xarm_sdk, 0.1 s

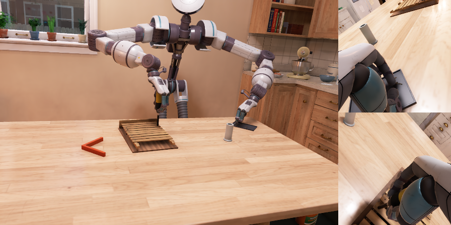R 695 -325 139, -9 -10 -99, 94 33 -12, 19, tips 22 39 153, 34 77 154, 9 80 154. L 626 234 12, -6 -20 -98, -65 75 -11, 0, tips 24 -43 133, 27 -73 135, 9 -54 93. Base. Camera 2050 -702 539, -91 30 -29, 29 96 8
right.set_servo_cartesian([695.3, -325.1, 139.2, -173.0, 3.4, 109.6])
right.set_gripper_position(138)
right.move_thumb(22.2, 38.8, 152.5)
right.move_index(33.9, 77.2, 154.4)
right.move_middle(8.9, 80.0, 153.6)
left.set_servo_cartesian([626.0, 234.2, 12.0, -173.7, -10.2, -140.0])
left.set_gripper_position(0)
left.move_thumb(23.9, -43.3, 133.0)
left.move_index(26.7, -73.2, 135.4)
left.move_middle(8.9, -54.2, 93.0)
base.move(0.0, 0.0, 0.0)

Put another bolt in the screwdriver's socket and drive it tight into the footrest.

right.set_servo_cartesian([695.2, -324.8, 141.1, -173.1, 3.3, 109.6])
right.set_gripper_position(30)
right.move_thumb(24.2, 61.8, 144.5)
right.move_index(32.3, 68.4, 151.6)
right.move_middle(8.4, 66.5, 147.9)
left.set_servo_cartesian([625.2, 233.7, 7.3, -173.6, -10.2, -140.0])
left.move_thumb(24.0, -43.7, 133.0)
left.move_index(26.7, -73.1, 135.4)
left.move_middle(8.9, -54.3, 93.2)
